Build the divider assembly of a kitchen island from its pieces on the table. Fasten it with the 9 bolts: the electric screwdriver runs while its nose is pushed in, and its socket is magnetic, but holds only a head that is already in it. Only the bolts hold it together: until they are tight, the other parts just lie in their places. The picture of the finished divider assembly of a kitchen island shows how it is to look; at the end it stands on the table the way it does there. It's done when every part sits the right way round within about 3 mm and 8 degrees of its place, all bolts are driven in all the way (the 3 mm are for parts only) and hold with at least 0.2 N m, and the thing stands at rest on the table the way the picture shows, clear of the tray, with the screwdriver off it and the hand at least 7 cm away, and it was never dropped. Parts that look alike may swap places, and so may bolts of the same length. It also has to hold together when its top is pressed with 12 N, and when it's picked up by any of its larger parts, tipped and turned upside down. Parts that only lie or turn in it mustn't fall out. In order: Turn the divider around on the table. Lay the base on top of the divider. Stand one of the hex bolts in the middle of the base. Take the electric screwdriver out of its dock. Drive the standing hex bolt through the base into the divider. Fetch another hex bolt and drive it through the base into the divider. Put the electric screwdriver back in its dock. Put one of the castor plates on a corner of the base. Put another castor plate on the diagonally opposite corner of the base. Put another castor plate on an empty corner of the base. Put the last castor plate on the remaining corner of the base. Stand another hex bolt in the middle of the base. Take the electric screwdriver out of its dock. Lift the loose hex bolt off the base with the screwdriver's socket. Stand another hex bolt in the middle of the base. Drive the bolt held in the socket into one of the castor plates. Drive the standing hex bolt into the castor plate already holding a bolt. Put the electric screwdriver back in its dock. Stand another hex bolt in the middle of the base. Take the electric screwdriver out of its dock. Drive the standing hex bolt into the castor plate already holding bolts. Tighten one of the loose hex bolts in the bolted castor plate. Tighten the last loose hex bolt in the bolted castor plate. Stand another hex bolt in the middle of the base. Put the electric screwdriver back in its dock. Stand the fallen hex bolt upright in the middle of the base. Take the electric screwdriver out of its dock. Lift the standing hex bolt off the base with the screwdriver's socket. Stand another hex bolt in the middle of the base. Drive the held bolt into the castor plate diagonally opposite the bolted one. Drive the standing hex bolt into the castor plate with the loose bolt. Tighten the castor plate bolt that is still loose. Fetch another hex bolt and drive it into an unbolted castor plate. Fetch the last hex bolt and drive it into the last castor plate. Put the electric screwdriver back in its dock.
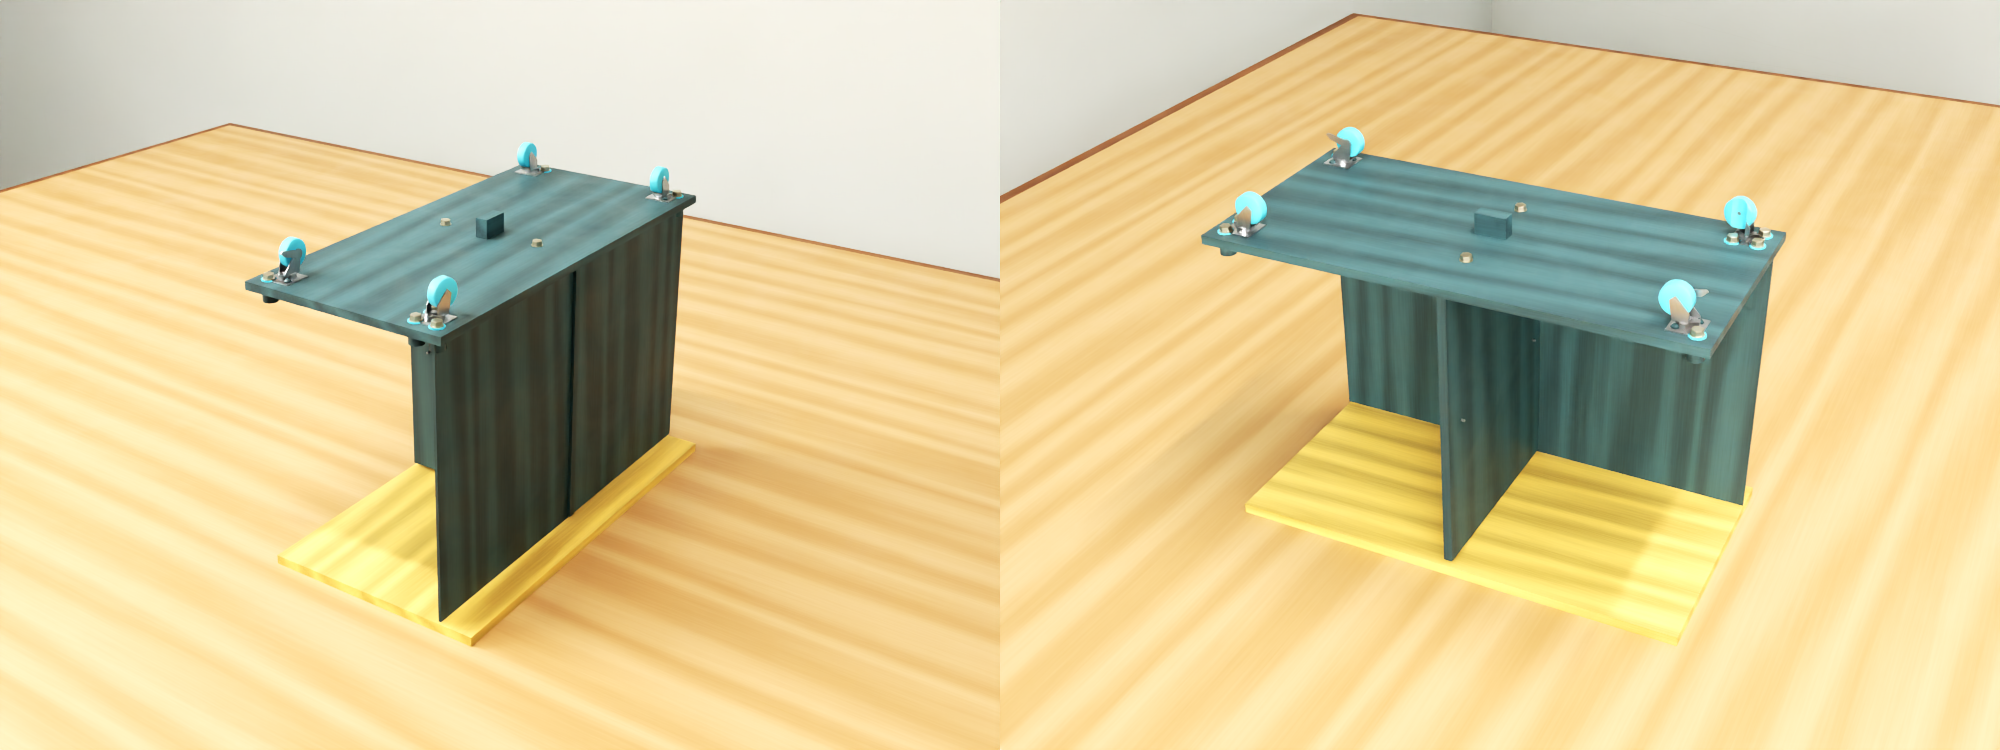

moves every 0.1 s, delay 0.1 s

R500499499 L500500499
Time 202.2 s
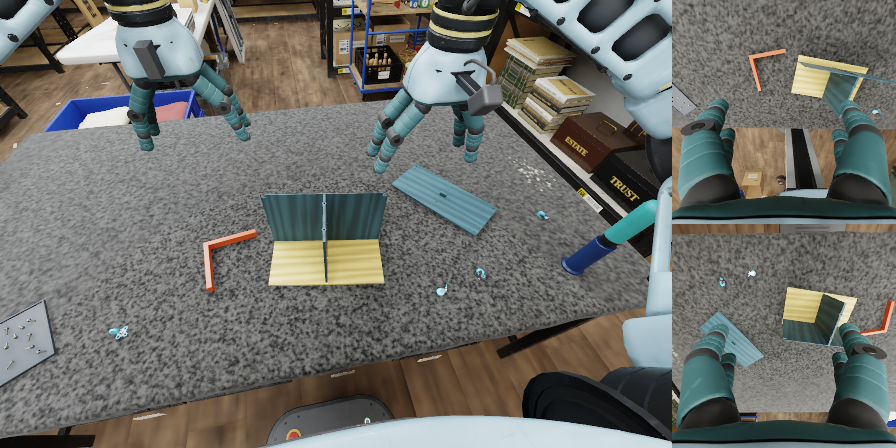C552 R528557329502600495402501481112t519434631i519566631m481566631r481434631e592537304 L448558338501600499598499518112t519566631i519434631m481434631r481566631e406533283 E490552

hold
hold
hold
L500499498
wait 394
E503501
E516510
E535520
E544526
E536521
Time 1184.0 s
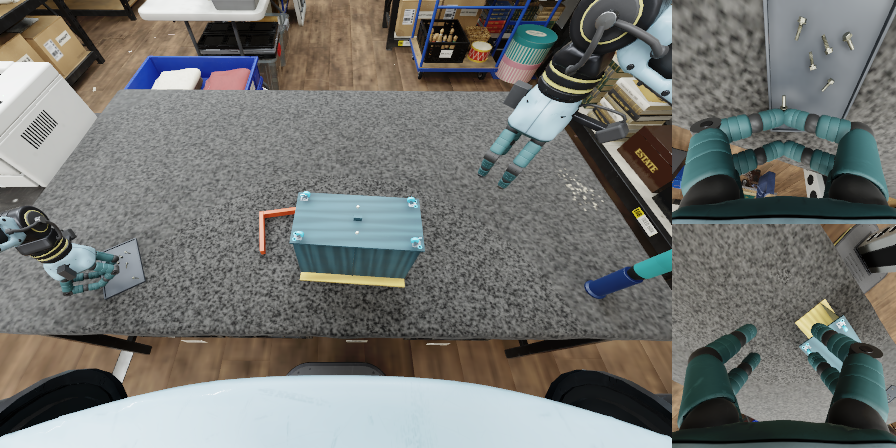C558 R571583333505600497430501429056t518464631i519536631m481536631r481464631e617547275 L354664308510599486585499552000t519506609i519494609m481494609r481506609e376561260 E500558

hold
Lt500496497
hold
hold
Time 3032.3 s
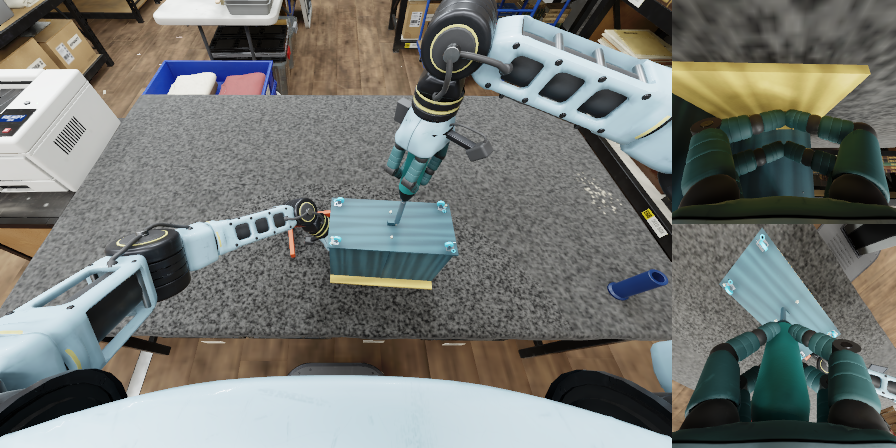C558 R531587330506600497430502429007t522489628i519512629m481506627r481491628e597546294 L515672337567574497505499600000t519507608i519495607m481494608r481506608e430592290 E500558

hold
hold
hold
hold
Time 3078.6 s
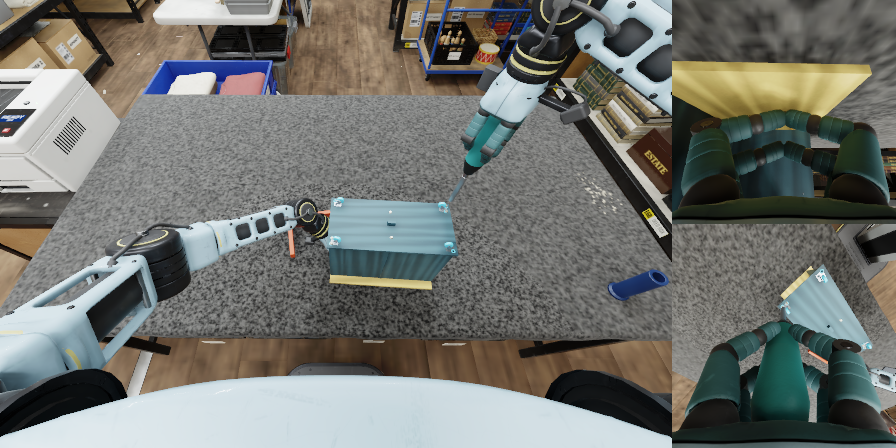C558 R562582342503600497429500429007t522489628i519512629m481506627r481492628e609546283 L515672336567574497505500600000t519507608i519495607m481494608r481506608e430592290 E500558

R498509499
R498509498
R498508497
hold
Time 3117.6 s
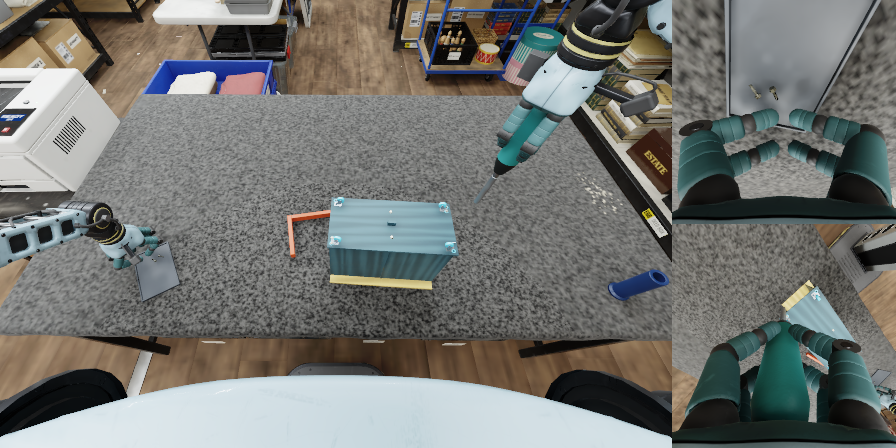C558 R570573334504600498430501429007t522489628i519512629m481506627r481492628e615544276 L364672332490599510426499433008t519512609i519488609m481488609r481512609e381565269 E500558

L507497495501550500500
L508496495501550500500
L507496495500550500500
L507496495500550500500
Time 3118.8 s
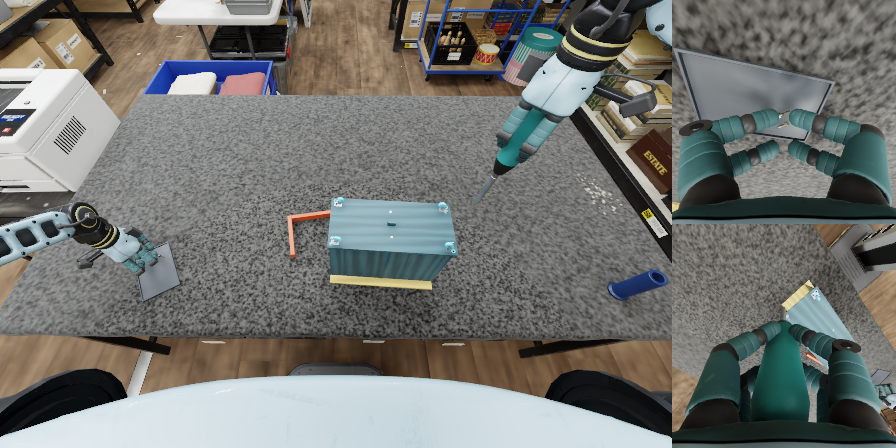C558 R570573334504600498430501429007t522489628i519512629m481506627r481492628e615544276 L372670328512599510440499580008t519512609i519488609m481488609r481512609e379565265 E500558

L508497496501551499500
L508496496501551500500
L508496496501550500500
L508498497500548500500
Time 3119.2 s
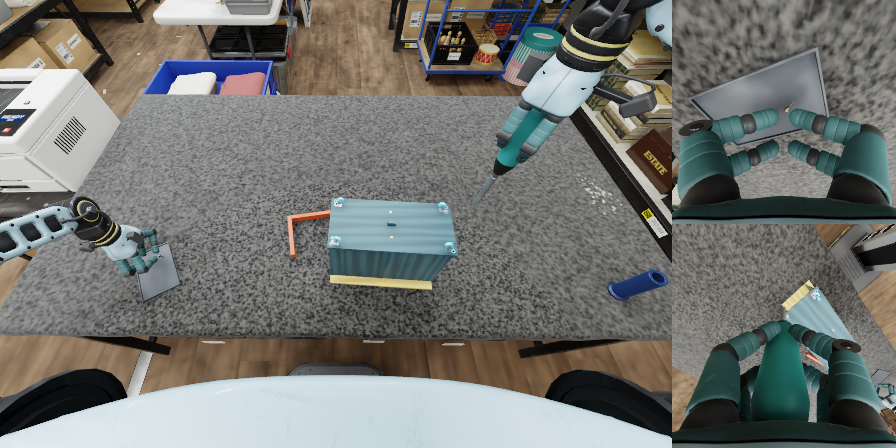C558 R570573334504600498430501429007t522489628i519512629m481506627r481492628e615544276 L375669327516599502491499600008t519512609i519488609m481488609r481512609e380566266 E500558

L507500497500545500500
L506507497500534500500
L504515498500520500500
L503516498
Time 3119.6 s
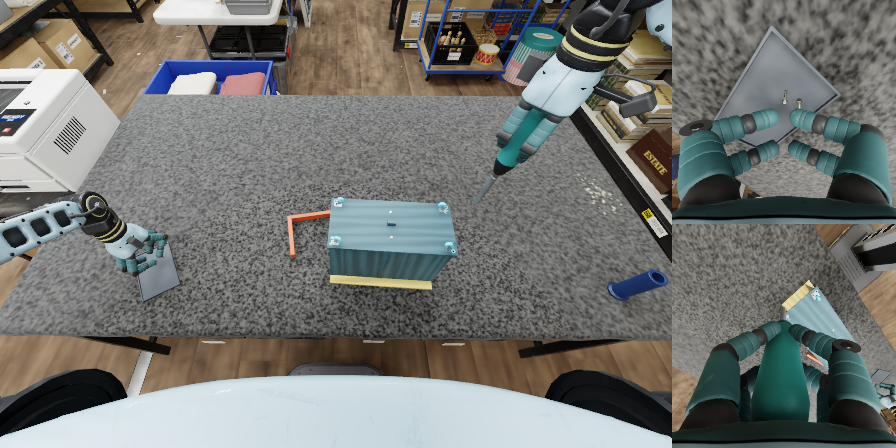C558 R570573334504600498430501429007t522489628i519512629m481506627r481492628e615544276 L377669326515599494539499592008t519512609i519488609m481488609r481512609e381567268 E500558

hold
hold
hold
hold
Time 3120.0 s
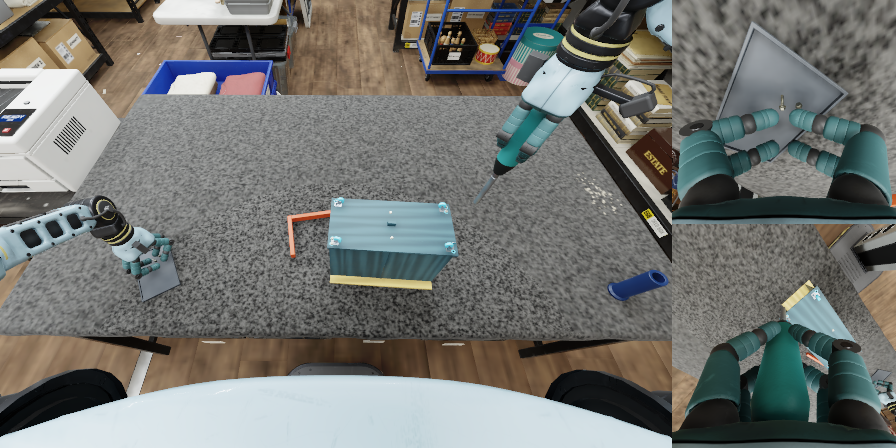C558 R570573334504600498430501429007t522489628i519512629m481506627r481492628e615544276 L378674326515599493546499589008t519512609i519488609m481488609r481512609e383570270 E500558

hold
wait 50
L500501498505499497500
L501502498510497494500
L501503497515496492500
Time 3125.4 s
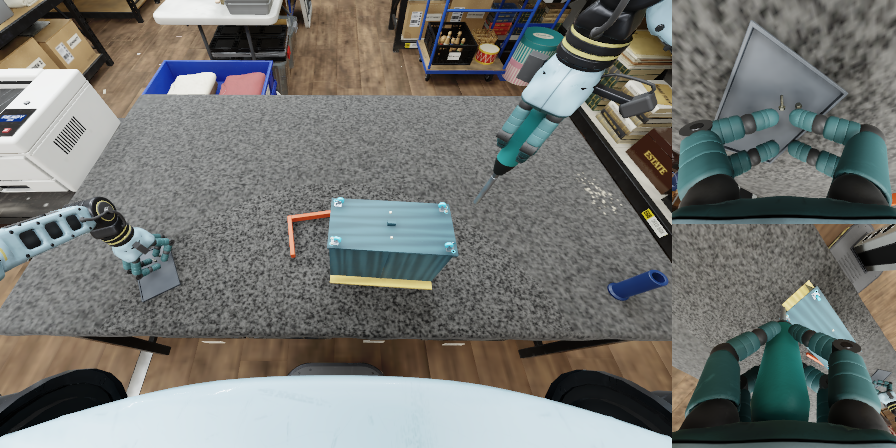C558 R570573334504600498430501429007t522489628i519512629m481506627r481492628e615544276 L378674326516599495546497589008t519512609i519488609m481488609r481512609e383570270 E500558

L501503497517495491500
L501503497518495491500
L501503497517495491500
L501502498513496494500
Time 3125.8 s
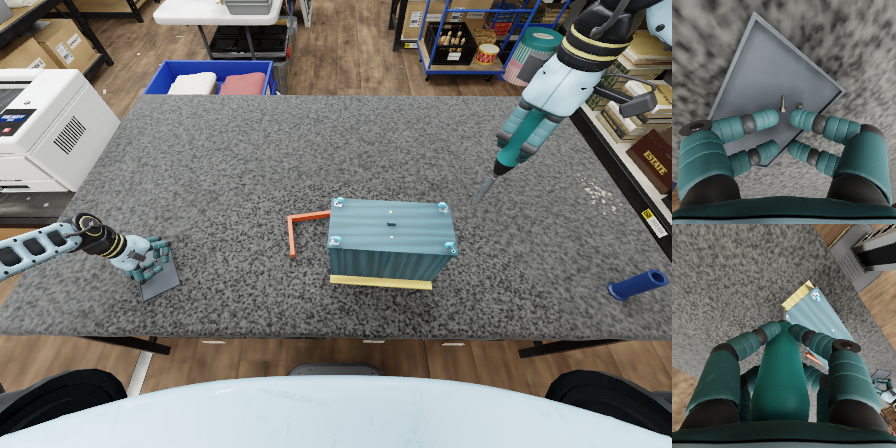C558 R570573334504600498430501429007t522489628i519512629m481506627r481492628e615544276 L379675326525596514540477589008t519512609i519488609m481488609r481512609e380569263 E500558

hold
L500499499504499498500
hold
hold
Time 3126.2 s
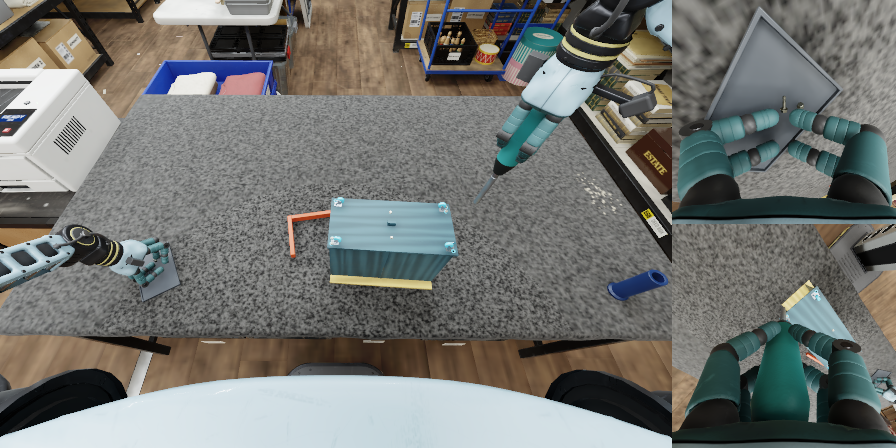C558 R570573334504600498430501429007t522489628i519512629m481506627r481492628e615544276 L379675327529593523536467587008t519512609i519488609m481488609r481512609e378569259 E500558

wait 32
L501499499
hold
hold
hold
hold
hold
hold
hold
hold
hold
hold
hold
hold
hold
hold
hold
hold
hold
hold
hold
hold
hold
hold
hold
hold
hold
hold
hold
L500498499
hold
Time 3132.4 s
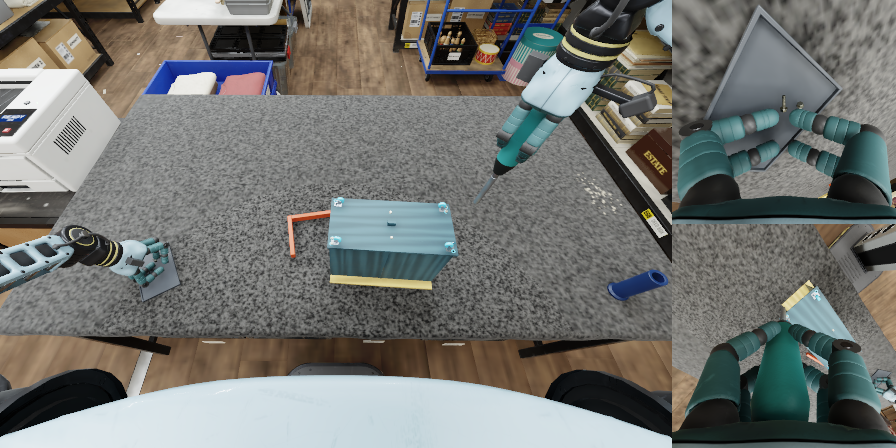C558 R570573334504600498430501429007t522489628i519512629m481506627r481492628e615544276 L379675327529593523536467587008t519512609i519488609m481488609r481512609e378569259 E500558

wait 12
L501500498
hold
hold
L501500499
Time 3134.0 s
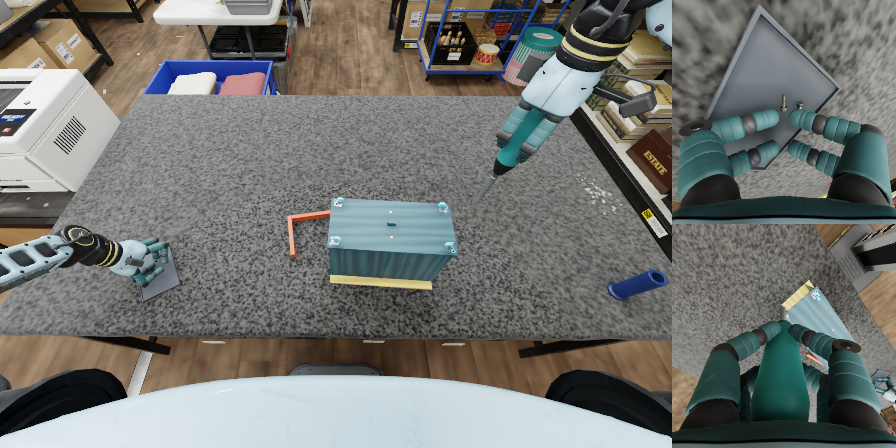C558 R570573334504600498430501429007t522489628i519512629m481506627r481492628e615544276 L379675326529593523536467587008t519512609i519488609m481488609r481512609e378569259 E500558

hold
hold
hold
L500499499
hold
hold
hold
hold
hold
hold
hold
L501499499
hold
hold
hold
hold
hold
hold
hold
hold
hold
hold
hold
hold
hold
L500499499
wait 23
Lt500495500i500505500m500505500r500495500
hold
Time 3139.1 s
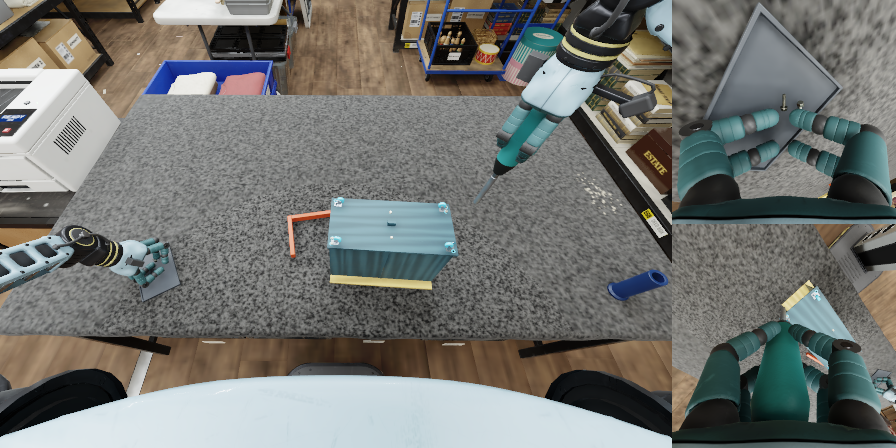C558 R570573334504600498430501429007t522489628i519512629m481506627r481492628e615544276 L380675326529593523536467587008t519512609i519488609m481488609r481512609e378569259 E500558

Lt500495500i500505500m500505500r500495500
Lt500495500i500505500m500505500r500495500
Lt500499499i500502499m500502499r500498499
Lt500498498i500503498m500503498r500497498
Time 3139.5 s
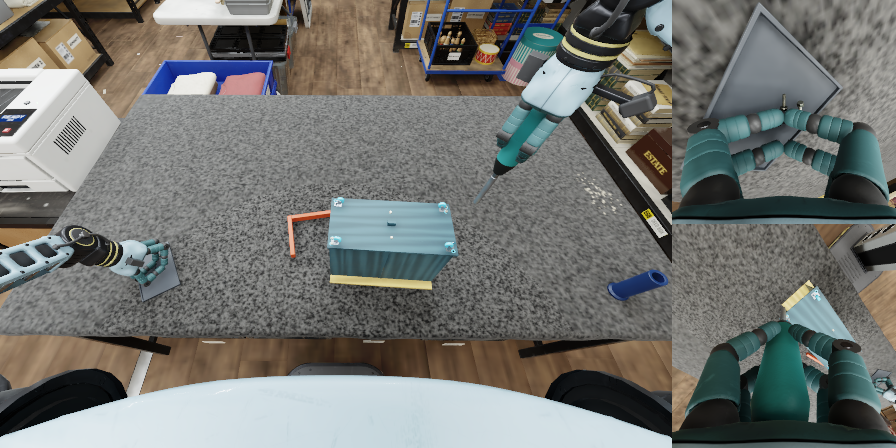C558 R570573334504600498430501429007t522489628i519512629m481506627r481492628e615544276 L380675326529593523536467587000t519507609i519493609m481493609r481507610e378569259 E500558

Lt500498499i500503498m500503498r500497498
Lt500497499i500503498
Lt500498499r500497498
hold
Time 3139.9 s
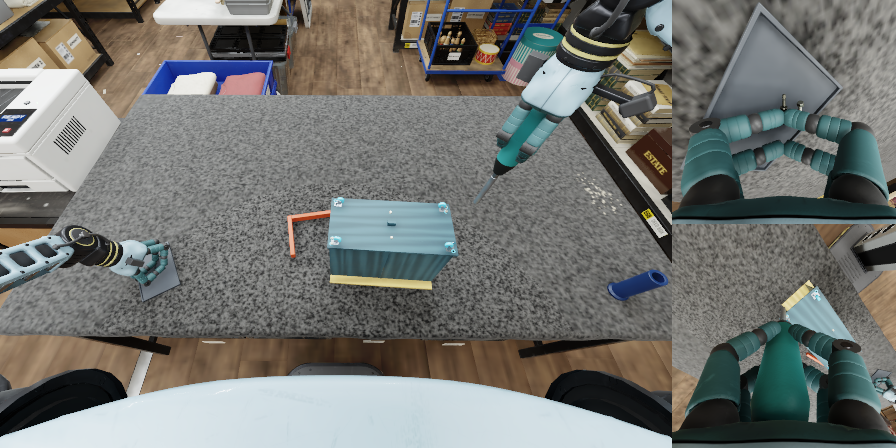C558 R570573334504600498430501429007t522489628i519512629m481506627r481492628e615544276 L380675326529593523536467587000t519506609i519493609m481494609r481506609e378569259 E500558

hold
hold
hold
hold
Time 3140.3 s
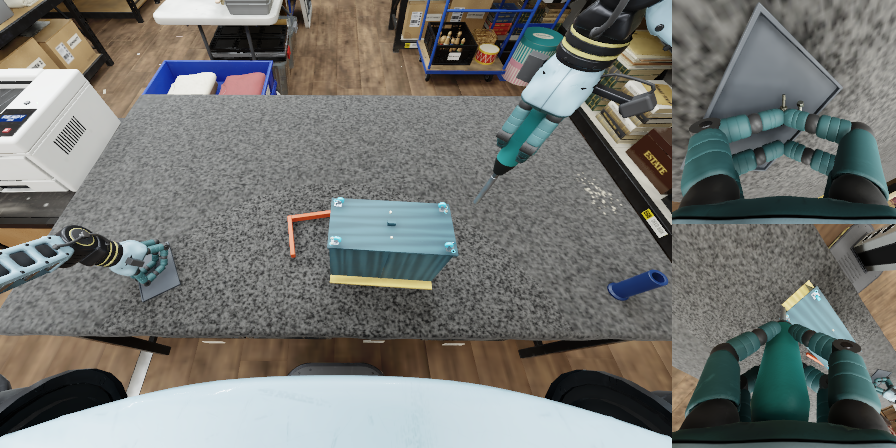C558 R570573334504600498430501429007t522489628i519512629m481506627r481492628e615544276 L380675326529593523536467587000t519506609i519493609m481494609r481506609e378569259 E500558

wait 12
Lt500497498i500504497m500504497r500496497
Lt500496497i500506496m500506496r500494496
L500498499
Lr500494496
L500496500
L500494500
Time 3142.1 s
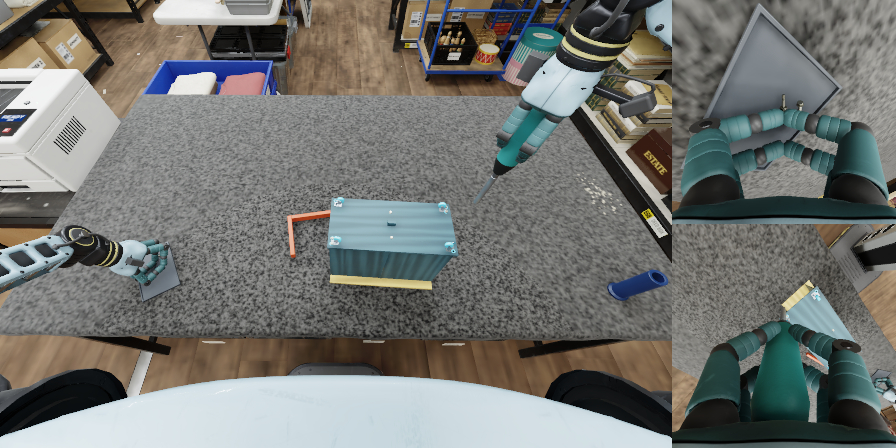C558 R570573334504600498430501429007t522489628i519512629m481506627r481492628e615544276 L379675326529593523536467587000t519506609i519493609m481494609r481506609e378569259 E500558

L501491499
L503487497
L507485495
L512486493
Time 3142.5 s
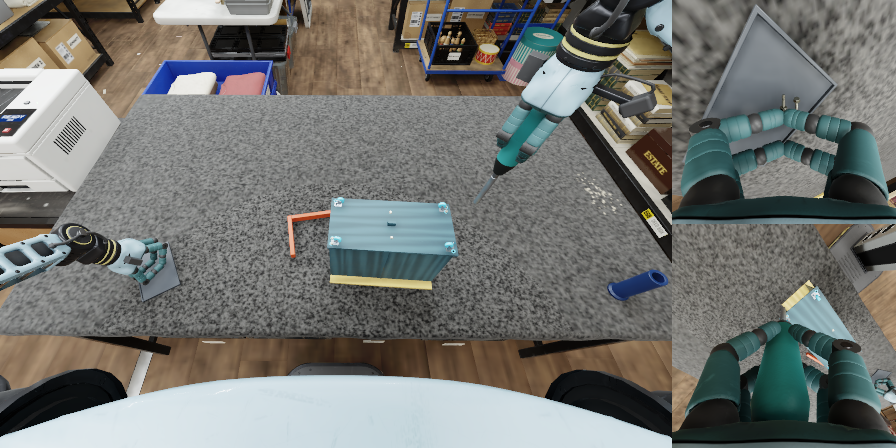C558 R570573334504600498430501429007t522489628i519512629m481506627r481492628e615544276 L380673326529593523536467587000t519506609i519493609m481494609r481506609e377567258 E500558

L515489491
L512493493
hold
L503497498
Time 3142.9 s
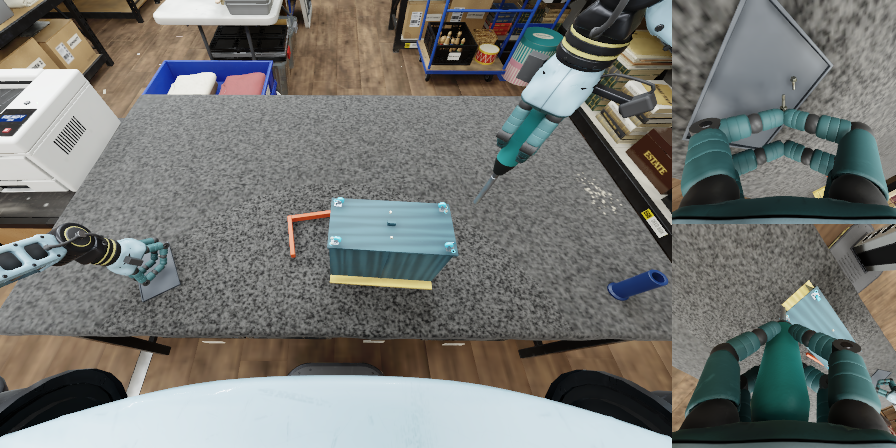C558 R570573334504600498430501429007t522489628i519512629m481506627r481492628e615544276 L383669324529593523536467587000t519506609i519493609m481494609r481506609e375564255 E500558

hold
hold
hold
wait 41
L501495499
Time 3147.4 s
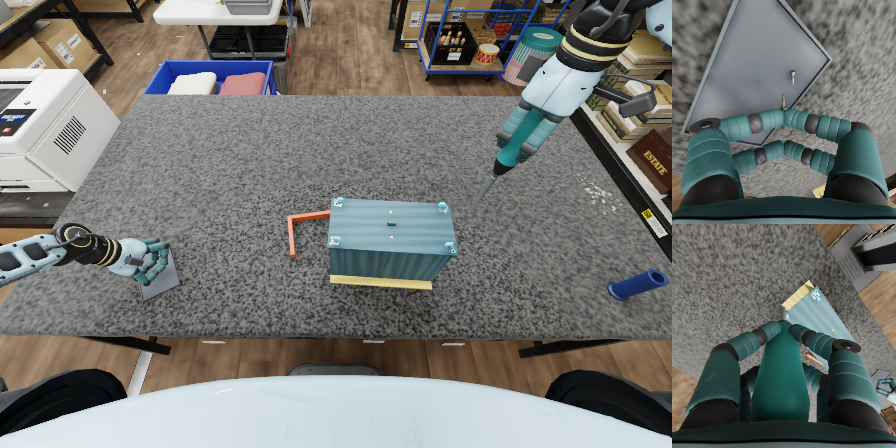C558 R570573334504600498430501429007t522489628i519512629m481506627r481492628e615544276 L384669324529593523536467587000t519506609i519493609m481494609r481506609e375563254 E500558

L503485499
L507472499
L512459499
L516448498
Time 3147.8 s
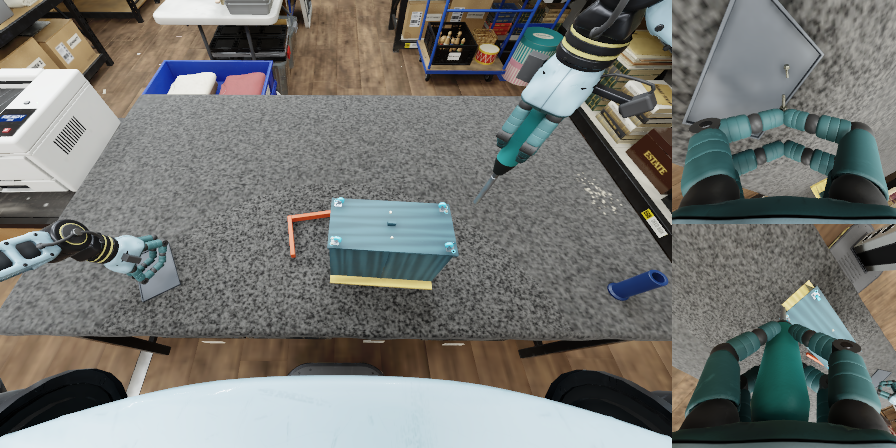C558 R570573334504600498430501429007t522489628i519512629m481506627r481492628e615544276 L385664324529593523536467587000t519506609i519493609m481494609r481506609e374561253 E500558

L519440499
L521435499
L522433499
L525436499
